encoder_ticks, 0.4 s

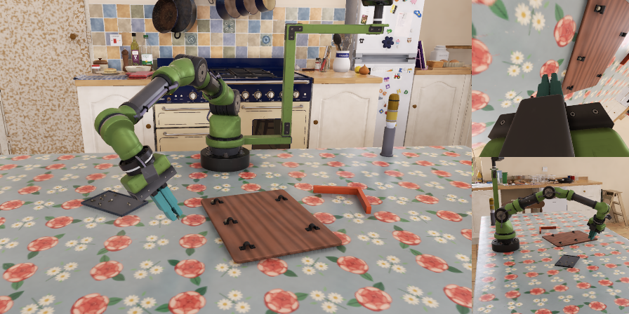R joints 21 61 -8 50 -6 108 81, 507 -145 69, -10 46 -88, -52 73 44, 6. Camera 1259 -83 433, -95 9 -31, 9 100 1
2291,2740,1954,2616,1981,3278,2965,6

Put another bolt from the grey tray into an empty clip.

2211,2737,2030,2590,1920,3180,2694,0
